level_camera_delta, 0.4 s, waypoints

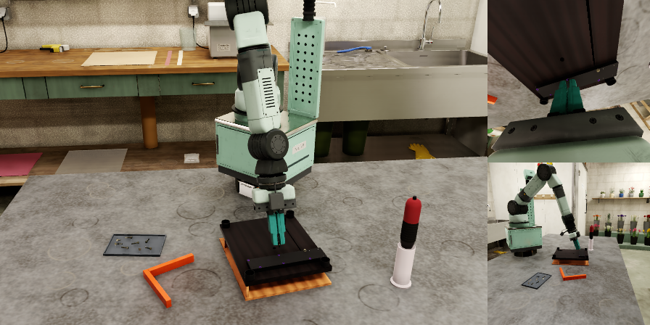R 81 613 945, 11 94 -32, 99 -7 14, 6. Camera 712, 0 40 92, 100 0 0

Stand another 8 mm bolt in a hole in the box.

R499518501501498499494
